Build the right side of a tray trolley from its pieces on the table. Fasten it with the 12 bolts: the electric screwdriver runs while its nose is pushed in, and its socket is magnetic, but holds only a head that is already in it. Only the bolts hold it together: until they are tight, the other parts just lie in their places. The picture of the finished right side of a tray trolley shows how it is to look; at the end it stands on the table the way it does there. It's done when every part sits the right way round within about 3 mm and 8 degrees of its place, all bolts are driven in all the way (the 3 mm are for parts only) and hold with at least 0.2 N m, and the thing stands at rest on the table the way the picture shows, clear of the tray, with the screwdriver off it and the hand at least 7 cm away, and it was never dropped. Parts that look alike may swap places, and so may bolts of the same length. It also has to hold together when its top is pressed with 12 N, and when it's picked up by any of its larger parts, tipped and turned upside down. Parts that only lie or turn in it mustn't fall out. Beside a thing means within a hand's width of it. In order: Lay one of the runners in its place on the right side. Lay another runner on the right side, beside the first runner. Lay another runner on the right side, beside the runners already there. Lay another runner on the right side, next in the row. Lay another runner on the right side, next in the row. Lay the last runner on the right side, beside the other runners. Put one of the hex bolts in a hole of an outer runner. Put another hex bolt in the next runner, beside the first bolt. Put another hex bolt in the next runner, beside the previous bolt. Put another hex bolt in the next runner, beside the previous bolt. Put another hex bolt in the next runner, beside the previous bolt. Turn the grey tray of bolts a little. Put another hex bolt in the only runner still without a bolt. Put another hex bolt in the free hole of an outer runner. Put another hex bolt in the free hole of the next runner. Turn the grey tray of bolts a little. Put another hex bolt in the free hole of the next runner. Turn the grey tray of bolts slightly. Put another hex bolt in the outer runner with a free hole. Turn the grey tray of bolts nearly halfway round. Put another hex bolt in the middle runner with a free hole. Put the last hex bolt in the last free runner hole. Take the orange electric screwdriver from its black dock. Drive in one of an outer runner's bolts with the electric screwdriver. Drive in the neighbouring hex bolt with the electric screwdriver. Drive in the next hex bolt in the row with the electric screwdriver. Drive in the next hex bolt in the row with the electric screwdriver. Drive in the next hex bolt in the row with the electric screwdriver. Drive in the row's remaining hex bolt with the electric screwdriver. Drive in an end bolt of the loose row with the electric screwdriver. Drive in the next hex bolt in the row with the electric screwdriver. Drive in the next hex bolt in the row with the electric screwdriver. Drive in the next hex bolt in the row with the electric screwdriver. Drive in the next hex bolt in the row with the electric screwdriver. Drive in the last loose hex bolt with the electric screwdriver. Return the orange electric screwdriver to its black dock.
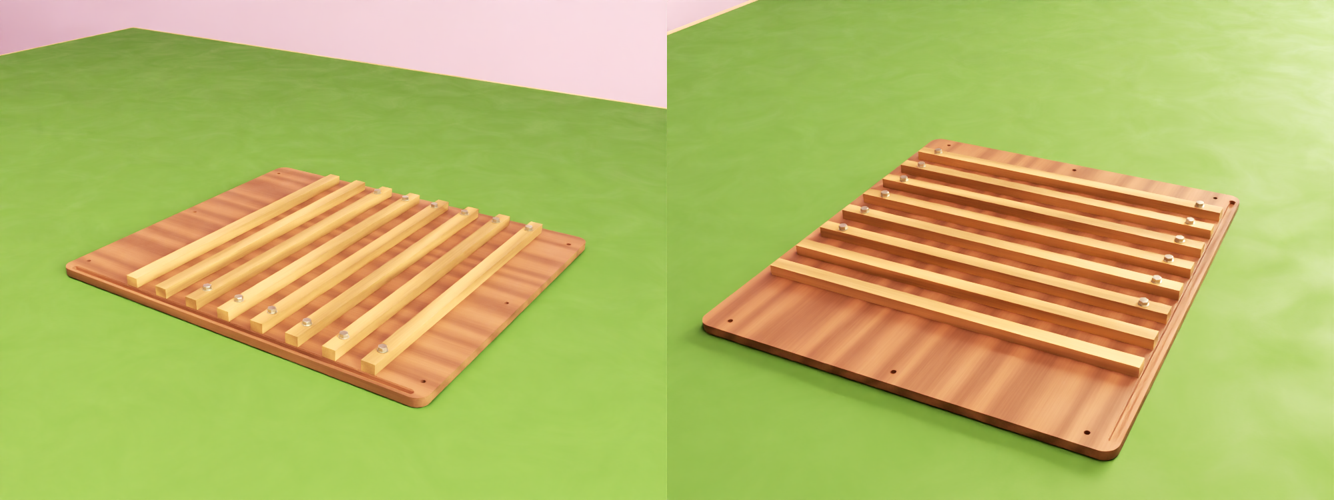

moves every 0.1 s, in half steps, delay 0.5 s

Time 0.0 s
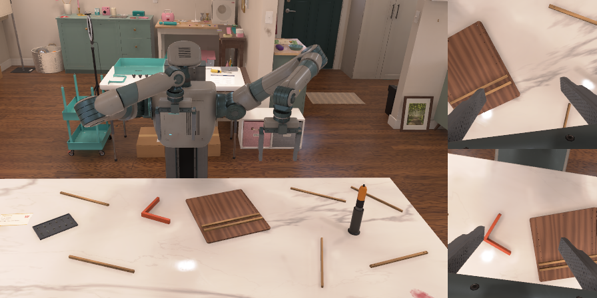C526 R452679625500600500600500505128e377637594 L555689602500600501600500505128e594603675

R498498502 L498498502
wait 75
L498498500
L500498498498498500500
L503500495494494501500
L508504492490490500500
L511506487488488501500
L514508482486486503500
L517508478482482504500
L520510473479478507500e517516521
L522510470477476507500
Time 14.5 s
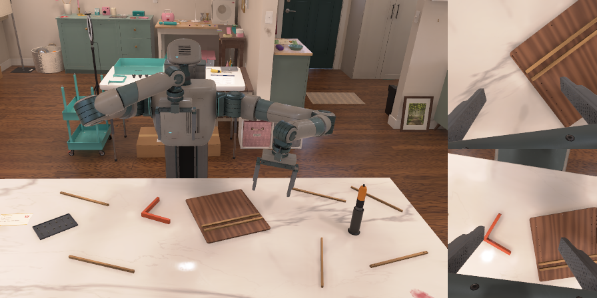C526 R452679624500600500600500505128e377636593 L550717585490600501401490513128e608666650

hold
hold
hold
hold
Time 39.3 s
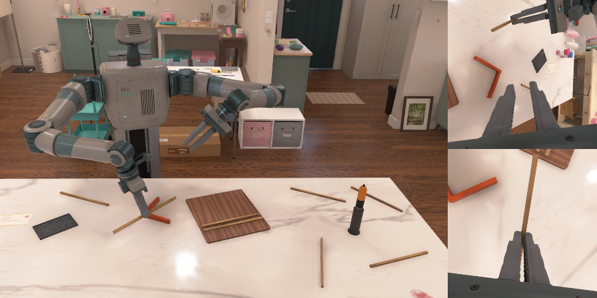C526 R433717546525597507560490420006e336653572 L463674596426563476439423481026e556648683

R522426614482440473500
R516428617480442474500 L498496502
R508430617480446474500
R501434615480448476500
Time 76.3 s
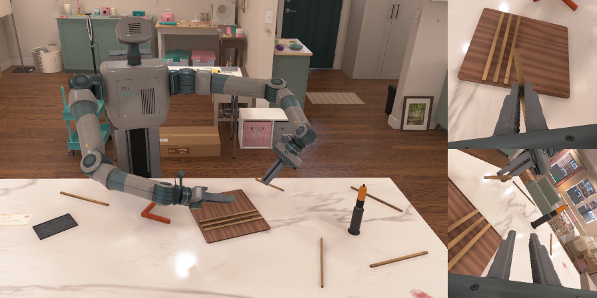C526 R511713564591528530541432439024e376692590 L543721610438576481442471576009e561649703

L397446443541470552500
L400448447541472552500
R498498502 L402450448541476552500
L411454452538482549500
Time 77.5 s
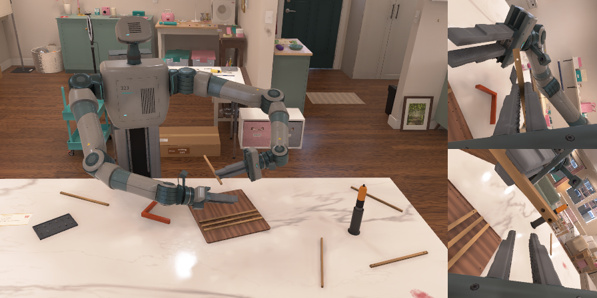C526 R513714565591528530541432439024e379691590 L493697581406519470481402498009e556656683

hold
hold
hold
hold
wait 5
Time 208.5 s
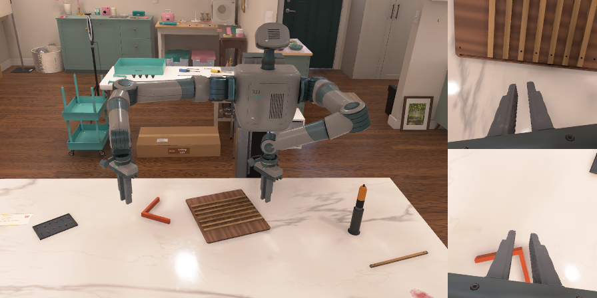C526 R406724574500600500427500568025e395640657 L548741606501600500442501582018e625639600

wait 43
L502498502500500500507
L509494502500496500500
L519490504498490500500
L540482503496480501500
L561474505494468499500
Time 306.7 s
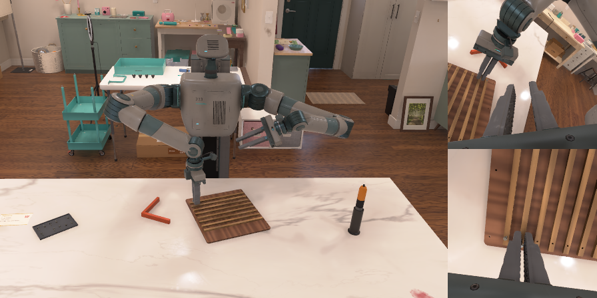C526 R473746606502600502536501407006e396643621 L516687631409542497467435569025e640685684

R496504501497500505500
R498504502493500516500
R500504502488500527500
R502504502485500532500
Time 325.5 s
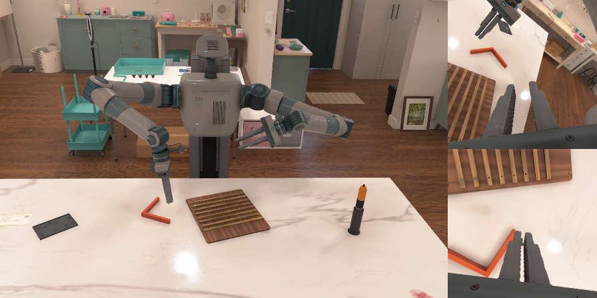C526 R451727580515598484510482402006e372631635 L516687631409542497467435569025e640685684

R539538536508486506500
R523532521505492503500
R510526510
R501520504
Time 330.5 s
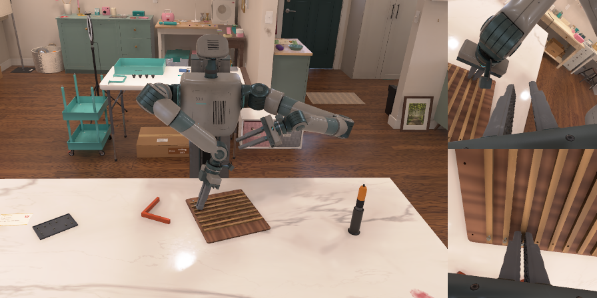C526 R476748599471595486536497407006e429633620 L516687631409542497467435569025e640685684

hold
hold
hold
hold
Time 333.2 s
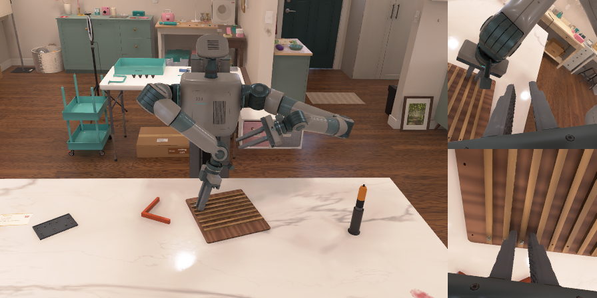C526 R477748599470595486536497407018e430633620 L516687631409542497467435569025e640685684

R487462495497502497500
R470452484492506494500
R449448475490510490503
R430446463487514487500
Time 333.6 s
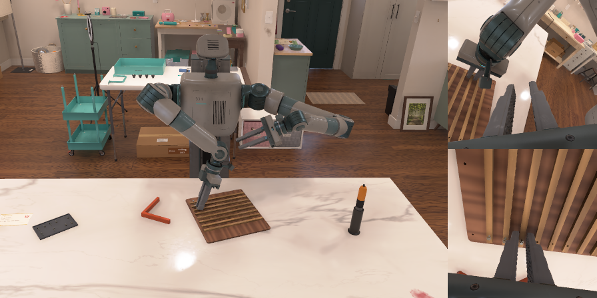C526 R476748599470595486536497407013e429632620 L516687631409542497467435569025e640685684

R414448456484518483495e371492519
R402452448479520480500
R393456444478522476500
R391458445478522476500e348512545
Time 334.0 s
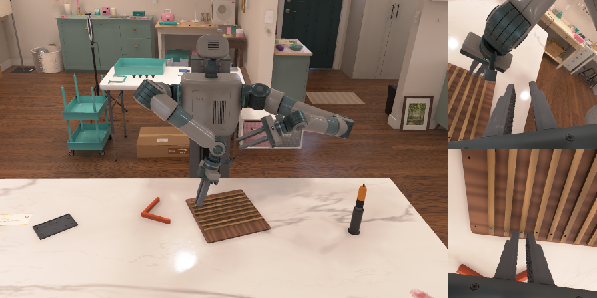C526 R474742598472595485535495406013e425628621 L516687631409542497468435569025e640685684

R390462449480522474500e343536550
R387468454480522474500
R384474457479524472500
R383476463479524472500
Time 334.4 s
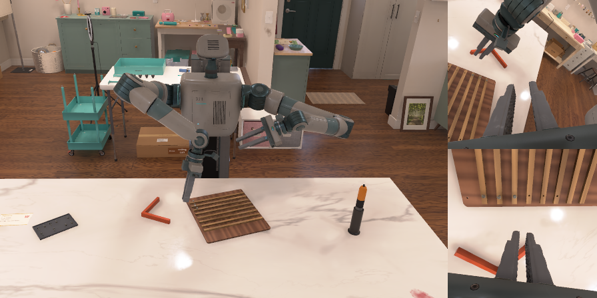C526 R460733590480595478524483404011e403624625 L516687631409542497468435569025e640685684

R382478469481524470500
R381478472483524469500
R377482475484524467500e389550599
R376488479484522467500
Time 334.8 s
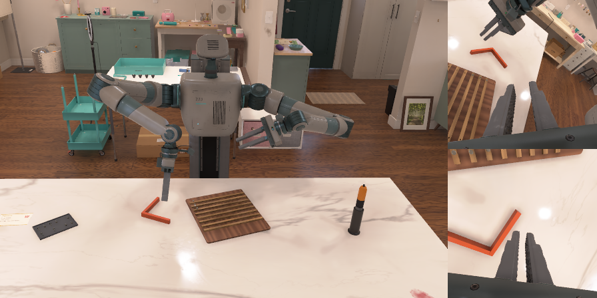C526 R440726580492594467506468406011e375628634 L516687631409542497467435569025e640685684

R376494485484522467500
R377498491486522464500
R376500495488520464500e432560606
R376506497488520464500
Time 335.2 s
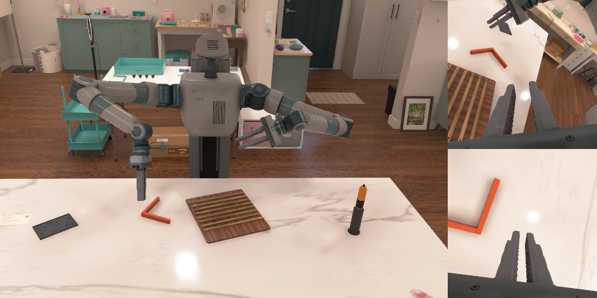C526 R419722573504590457485458411011e350636650 L516687631409542497467435569025e640685684

R377512499490520463500
R376518506490518463500
R377524511492516463500
R381528517492516463500
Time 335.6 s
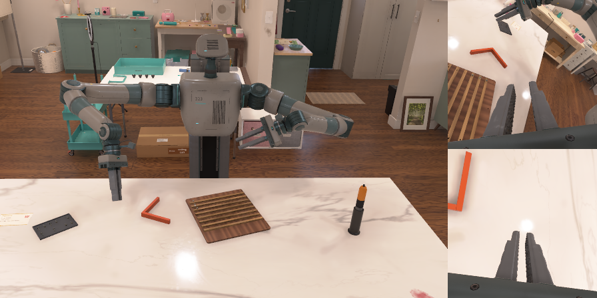C526 R396721570516584448463456418011e332647669 L516687631409542497467435569025e640685684

R386530520494516463500
R390534521494514464500
R393534524494512464500
R392536529496512464500
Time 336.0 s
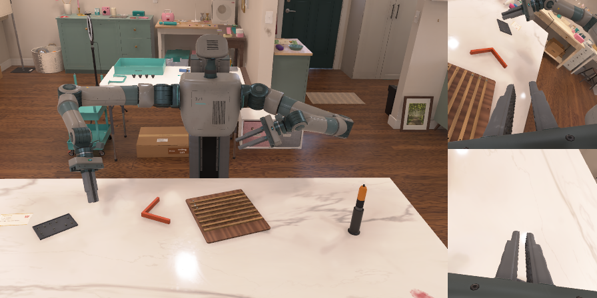C526 R373723569528575440444462426011e323658687 L516687631409542497467435569025e640685684

R393538535496512466500
R401538533497510468500
R414538528497508470500
R433538521497506476500
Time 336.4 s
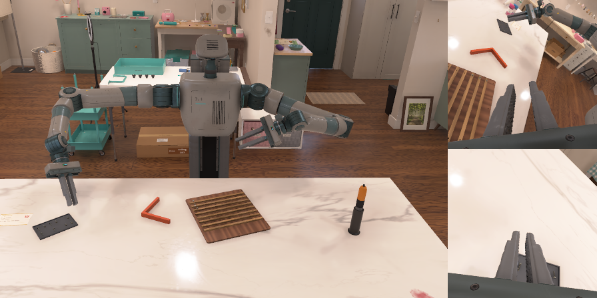C526 R352729572539565434430475434011e319665699 L516687631409542497467435569025e640685684

R451538517498506484500e507512466
R472530511498504490500
R489522505
R498516502
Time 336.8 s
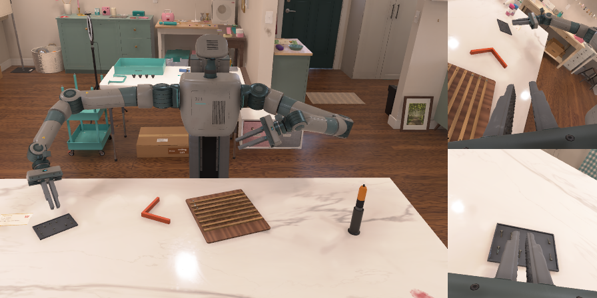C526 R332737578547554430421490439011e319669702 L516687631409542497467435569025e640685684

R502510502
hold
hold
hold
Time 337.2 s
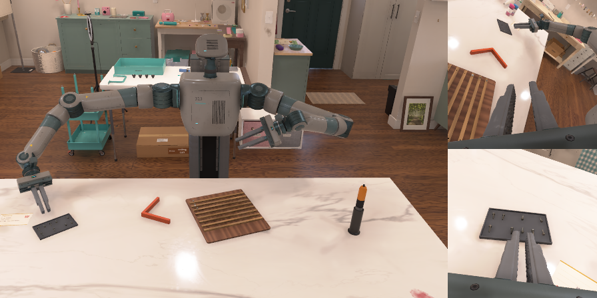C526 R321744581551547428419499442011e320671697 L516687631409542497467435569025e640685684

hold
hold
hold
hold
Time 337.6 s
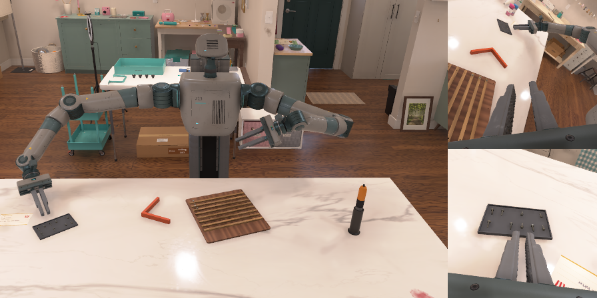C526 R321747581551546428419500442011e320672695 L516687631409542497467435569025e640685684

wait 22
R507496494
R515496484
R526498470
R534500459
R535502457
R532502462500502500500
R523506474
R513508487
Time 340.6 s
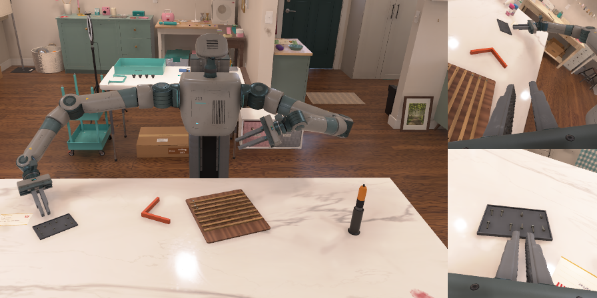C526 R322747580551546428419500442011e321672695 L516687631409542497467435569025e640685684

R505508495
R503506497
hold
hold
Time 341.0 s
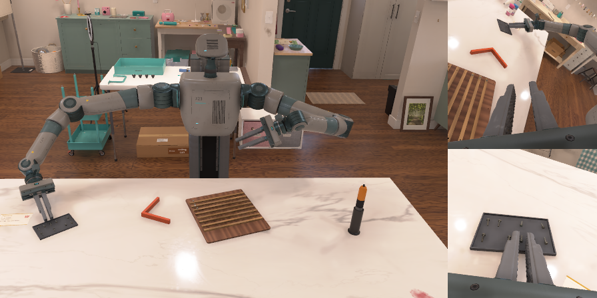C526 R328747572551546428418500442011e322673689 L516687631409542497467435569025e640685684

R500498502500500500489
hold
hold
hold
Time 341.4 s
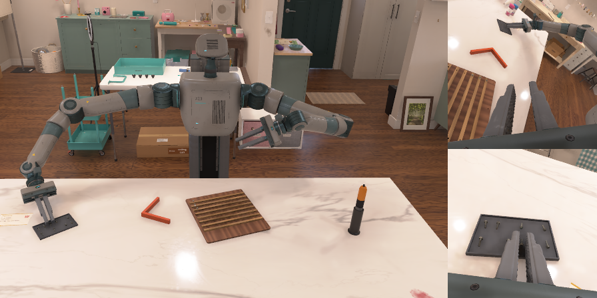C526 R329749570551546427418500442011e323674687 L516687631409542497467435569025e640685684

hold
hold
hold
hold
hold
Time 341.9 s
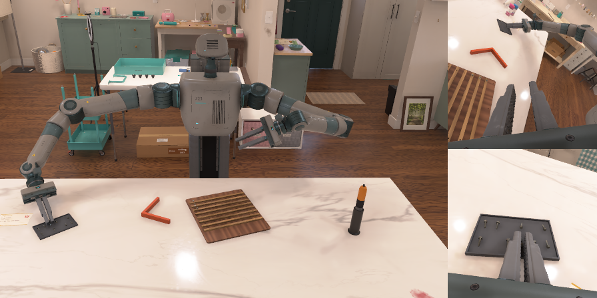C526 R329749570551546428418500442006e323675687 L516687631409542497467435569025e640685684

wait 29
R502494502
R502488502
R509478504501498504500
R522466505501498506500
R545458506501494512500
R565452508502490518500
R589452511503486524500
R604452513504486528500e493462524
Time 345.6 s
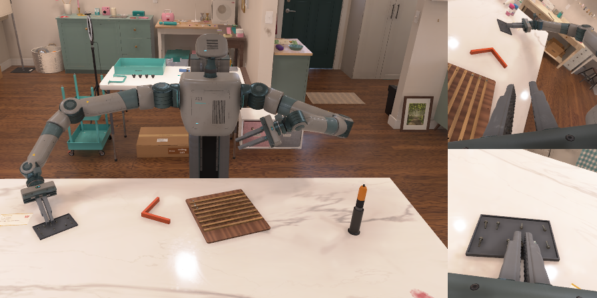C526 R329749570551547428418500442006e323674687 L516687631409542497467435569025e640685684

R614456515505484530500 Le499504496
R619458518505482532500e500462500
R621464520508478533500 Le499510494
R625460519508478533500e509462469
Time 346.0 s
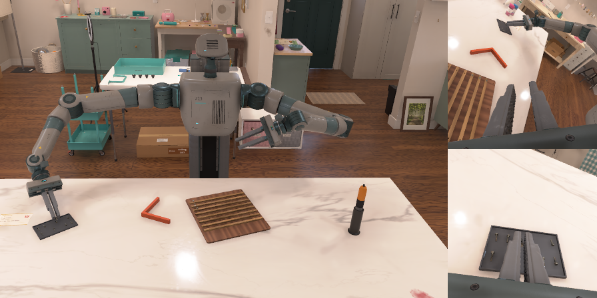C526 R338742571549552430421494439006e321670692 L516687631409542497467435569025e640685684

R621470520508478533500e513472458
R621466518508478533500e517474447
R623474519509476533500
R625478519509474531500
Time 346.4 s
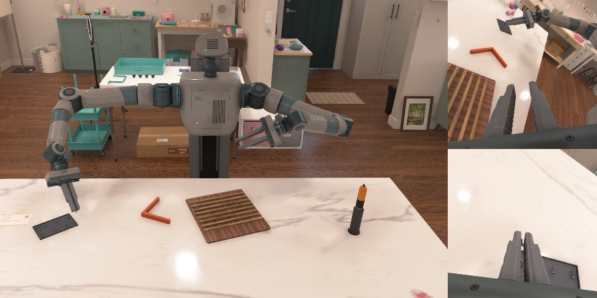C526 R358735574545563437430481431006e320665697 L516687631409542497467435569025e640685684

R625484519511474530500
R623490519511472528500
R623494519511472528500
R624498521513472528500e573444389
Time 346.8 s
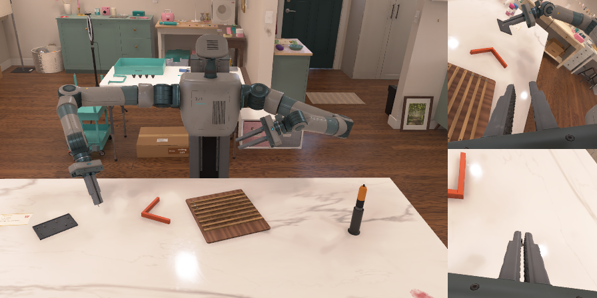C526 R381729577539575446445472421006e322659691 L516687631409542497467435569025e640685684

R626502523512472526500
R626506523514470526500e599444387
R626510523514470524500
R623512519514470524500
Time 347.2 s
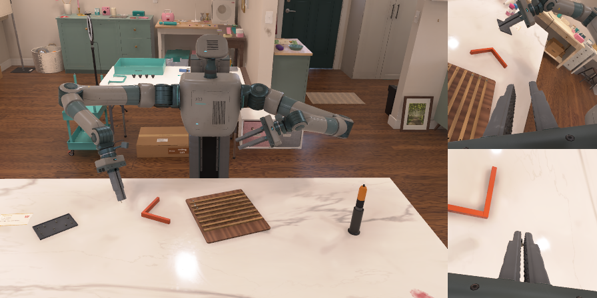C526 R404727580531585457465468412006e329652675 L516687631409542497467435569025e640685684

R623516519515468521500e626470397
R621520520515468521500
R622522522517468519500
R624526523517470519500
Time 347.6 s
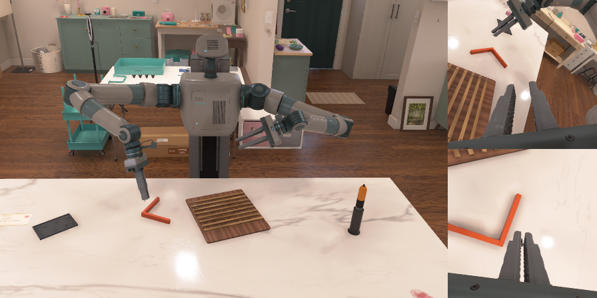C526 R427728584523592469487471405006e343642656 L516687631409542497467435569025e640685684

R618530522516472517500e640510429
R607534521513474513500
R586536517510478510500
R565536514508482506500
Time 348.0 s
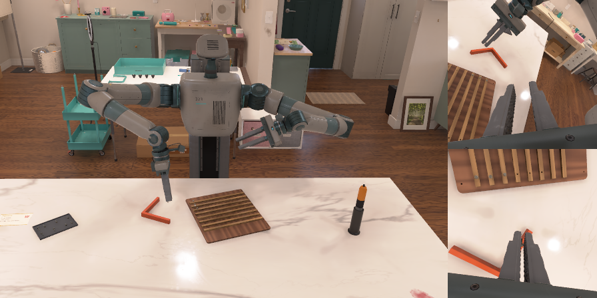C526 R449731587514597482510481402006e366635637 L516687631409542497467435569025e640685684

R541532507505488505500
R521528503
R509522502
R501516504
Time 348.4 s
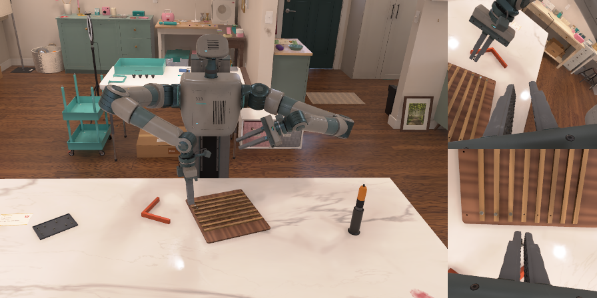C526 R471737591506600494529493404006e391636624 L516687631409542497467435569025e640685684

hold
R498502502
hold
hold
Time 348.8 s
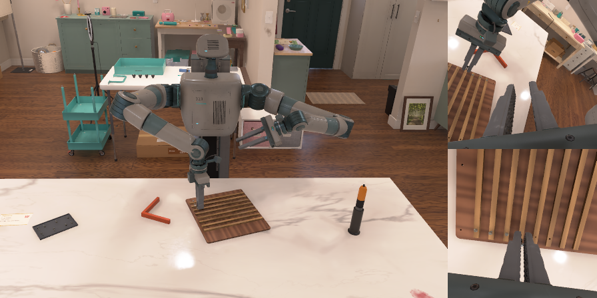C526 R478743592503600498535497406006e402641620 L516687631409542497467435569025e640685684

hold
hold
hold
hold
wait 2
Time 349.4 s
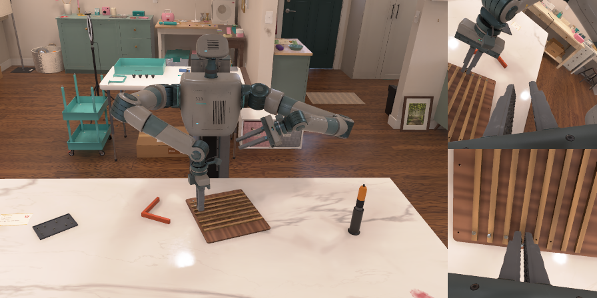C526 R478745592503600497535497406006e403642619 L516687631409542497467435569025e640685684

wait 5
R498500502
R498504502
R498508502
R498508502
R498506502
R498506502
hold
R496504501
R496504501500500502500
R498506500495500513500e542488495
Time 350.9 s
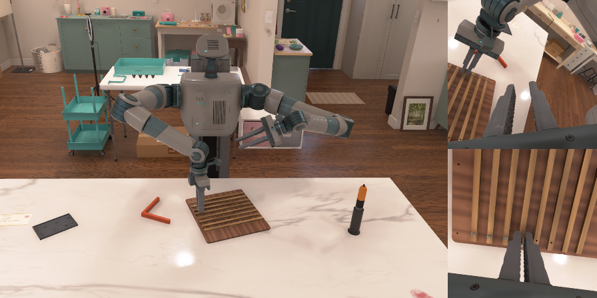C526 R478746592503600497535497406006e403643619 L516687631409542497467435569025e640685684

R500504502489500525500
R503504503485500534500
R503504503485500532500
R500502502488500527500
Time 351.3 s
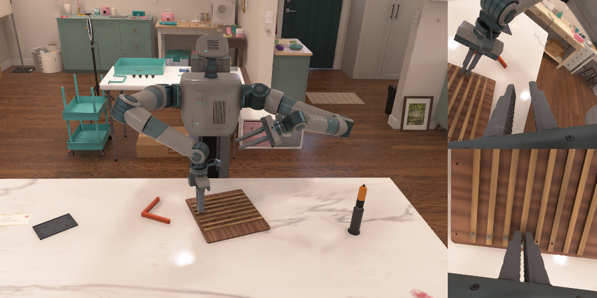C526 R478747592503600497535497406006e403644619 L516687631409542497467435569025e640685684

R498500502490500519500
hold
hold
hold
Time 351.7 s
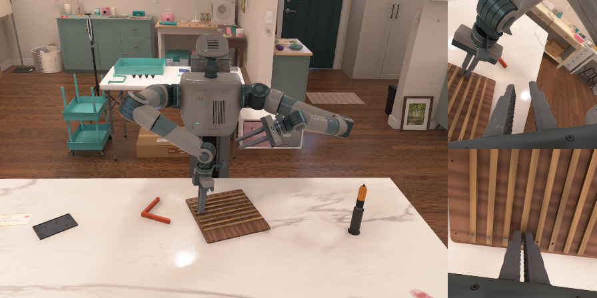C526 R479748592490599492536496407006e413640618 L516687631409542497467435569025e640685684

hold
hold
hold
hold
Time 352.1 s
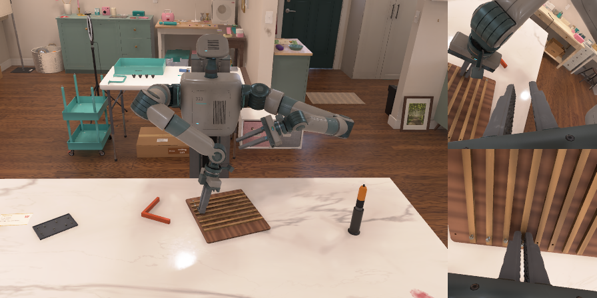C526 R479748593476596486536495407006e424638618 L516687631409542497468435569025e640685684

hold
hold
hold
hold
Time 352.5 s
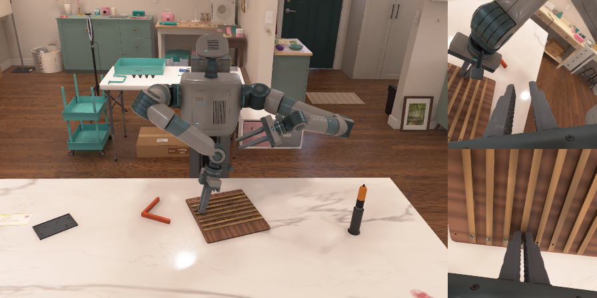C526 R479748593477596486536495407006e424638618 L516687631409542497467435569025e640685684

hold
hold
hold
hold
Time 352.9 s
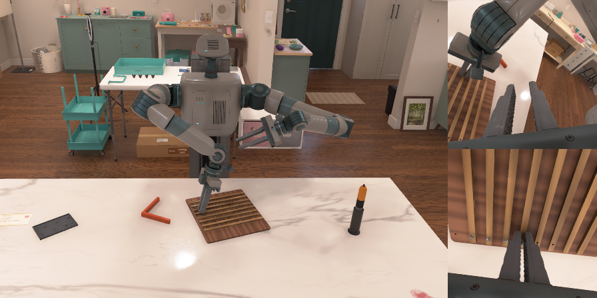C526 R479748593477596486536495407006e424638618 L516687631409542497467435569025e640685684

hold
hold
hold
hold
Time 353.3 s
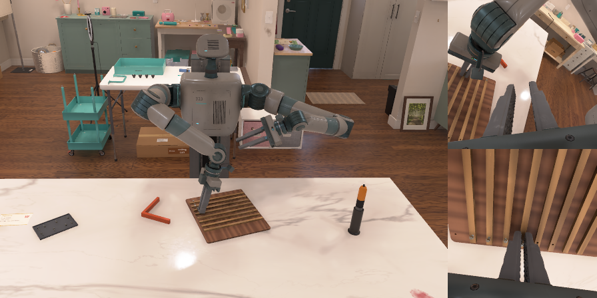C526 R479748593477596486536495407006e424638618 L516687631409542497467435569025e640685684

hold
hold
hold
R498498500500500502500
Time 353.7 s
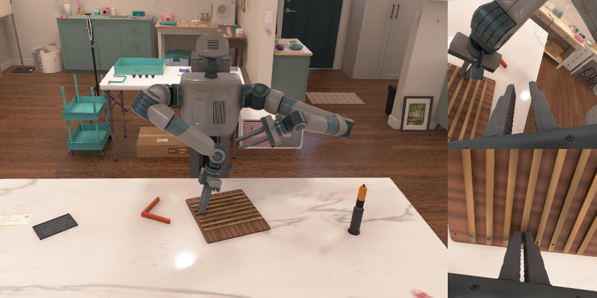C526 R479748593477596486536495407006e424638618 L516687631409542497467435569025e640685684

hold
hold
R498498502500500500514
R498498502500500498507
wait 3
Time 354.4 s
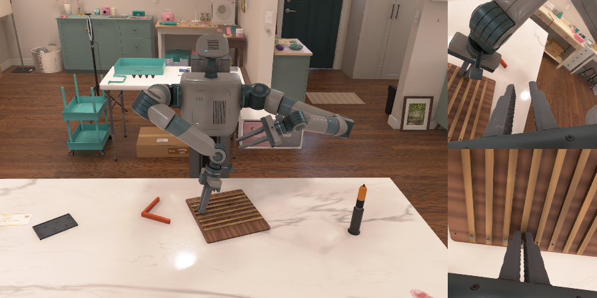C526 R479748592476596486536496407006e425638618 L516687631409542497467435569025e640685684

R498494502
R498488502
R494478501
R489466496498502498500
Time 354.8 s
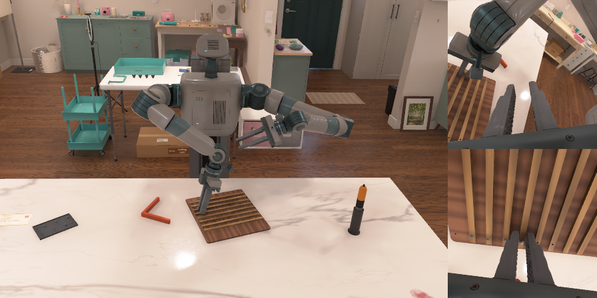C526 R479748592476596486536496407013e424638618 L516687631409542497467435569025e640685684

R475456489495506497500
R461448480492510494503
R441446468487514489500
R425446458484516483495e407464525
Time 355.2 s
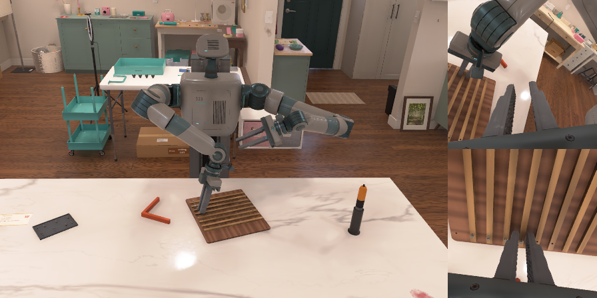C526 R479747593476596486536495407013e424638618 L516687631409542497467435569025e640685684

R408450449481520482500
R402452446481522480500
R396458448481524478500
R392462451480524476500
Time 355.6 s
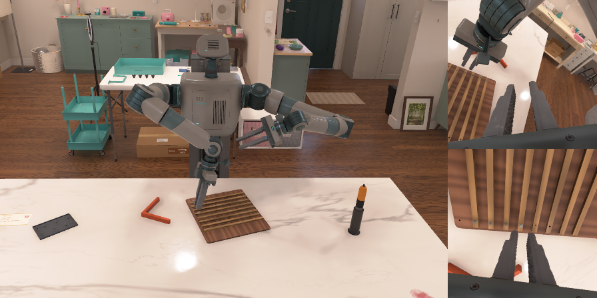C526 R474739590478596484532491406016e419633620 L516687631409542497468435569025e640685684

R389466455480524474500e364520551
R388466458480524474500e361538558
R384470461479526472500
R383476463481526471500
